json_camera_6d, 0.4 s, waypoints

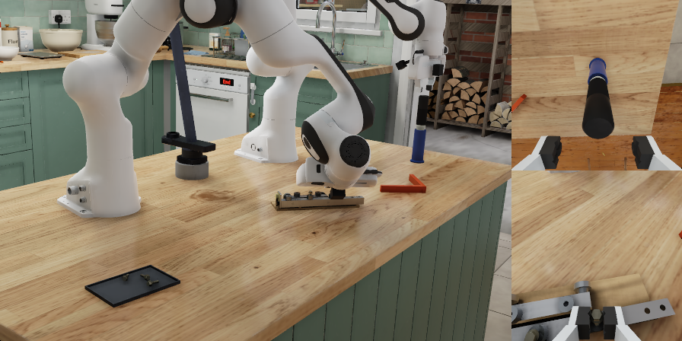R 200 35 1654, -6 28 96, 100 2 5, 11. L 562 -276 2117, -4 96 27, 65 -18 74, 62. Camera 1295, 3 -96 -27
{"right": {"position": [0.200, 0.035, 1.654], "rotation": [0.001, -0.961, 0.277, 0.998, 0.016, 0.054], "gripper": 0.011}, "left": {"position": [0.562, -0.276, 2.117], "rotation": [-0.761, -0.202, 0.617, 0.648, -0.177, 0.741], "gripper": 0.062}}

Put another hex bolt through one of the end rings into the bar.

{"right": {"position": [0.200, 0.037, 1.657], "rotation": [0.002, -0.961, 0.278, 0.998, 0.018, 0.053], "gripper": 0.000}, "left": {"position": [0.562, -0.276, 2.117], "rotation": [-0.762, -0.202, 0.615, 0.646, -0.182, 0.741], "gripper": 0.062}}
